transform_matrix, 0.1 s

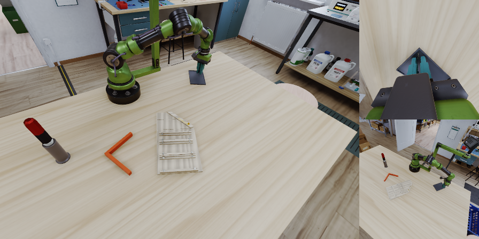R 51 492 19, -1 0 -100, 93 37 -1, 11. Camera 703 -203 584, -50 44 -74, 59 80 8
matrix: -0.368 0.930 -0.008 0.051 0.930 0.368 0.001 0.492 0.004 -0.007 -1.000 0.019; gripper: 0.011

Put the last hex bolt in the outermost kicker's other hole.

matrix: -0.361 0.932 -0.007 0.050 0.932 0.361 0.002 0.491 0.004 -0.006 -1.000 0.026; gripper: 0.016
